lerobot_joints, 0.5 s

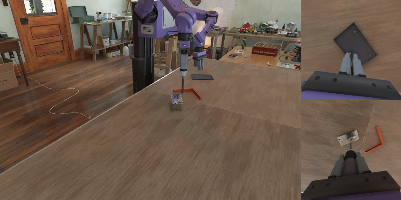R joints 141 33 -15 76 3 -67 -30, 514 -539 225, 2 2 -100, -39 92 1, 34. L joints 82 11 72 98 42 86 50, 425 -43 60, 20 1 -98, -32 -95 -7, 10. Torso joints 768. Base. Camera 920 -1443 524, -50 74 -45, 83 55 0
{"right_j1.pos": 140.9, "right_j2.pos": 33.2, "right_j3.pos": -15.4, "right_j4.pos": 75.8, "right_j5.pos": 3.4, "right_j6.pos": -66.6, "right_j7.pos": -30.3, "right_grip.pos": 36, "left_j1.pos": 82.3, "left_j2.pos": 10.6, "left_j3.pos": 71.6, "left_j4.pos": 97.9, "left_j5.pos": 42.3, "left_j6.pos": 86.0, "left_j7.pos": 50.1, "left_grip.pos": 11, "t1.pos": 768.3, "forward.pos": 0.0, "left.pos": 0.0, "turn_left.pos": 0.0}

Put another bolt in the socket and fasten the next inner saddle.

{"right_j1.pos": 137.0, "right_j2.pos": 33.7, "right_j3.pos": -15.3, "right_j4.pos": 71.4, "right_j5.pos": 4.1, "right_j6.pos": -68.0, "right_j7.pos": -29.0, "right_grip.pos": 1, "left_j1.pos": 78.4, "left_j2.pos": 11.1, "left_j3.pos": 73.7, "left_j4.pos": 90.8, "left_j5.pos": 52.7, "left_j6.pos": 85.4, "left_j7.pos": 40.0, "left_grip.pos": 11, "t1.pos": 768.5, "forward.pos": 0.0, "left.pos": 0.0, "turn_left.pos": 0.0}
